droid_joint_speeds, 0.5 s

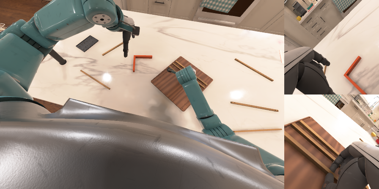R joints 26 11 -37 99 -20 -92 68, 510 -172 4, 7 -5 -100, 81 -58 9, 0, tips 18 36 106, 19 54 108, 6 44 69. L joints 74 43 -59 129 46 -102 70, 471 159 233, 0 0 -100, -100 0 0, 72, tips 15 12 123, 15 -105 124, 6 -44 74. Torso joints 279. Base. Head 15 69. Camera 133 14 547, 35 9 -93, 25 -97 0

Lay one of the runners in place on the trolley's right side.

[-0.02, 0.02, 0.00, 0.02, 0.02, 0.02, -0.02, 1.00, 0.000, 0.000, 0.000, 0.000, 0.000, 0.000, 0.000, 0.000, 0.002, 0.00, 0.00, 0.00, 0.00, 0.00, 0.00, 0.00, 0.26, 0.000, 0.000, 0.000, 0.000, 0.000, 0.000, 0.000, 0.000, 0.000, 0.000, 0.000, 0.000, 0.000, 0.00, 0.00]
